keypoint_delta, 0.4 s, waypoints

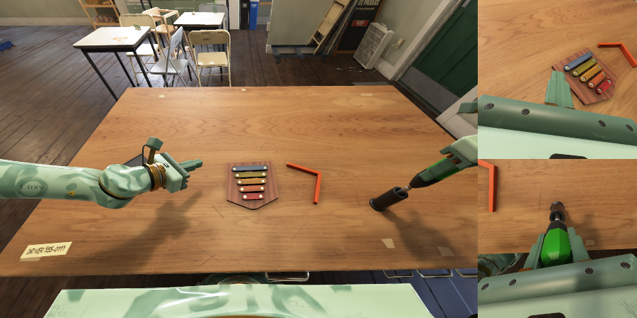R 482 335 205, -1 100 2, 98 0 19, 34. L -128 404 286, 59 50 63, 73 0 -68, 0. Base. Camera 541, 0 80 60, 100 0 0

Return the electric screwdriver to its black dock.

R499538499534500507467500494 L500500500
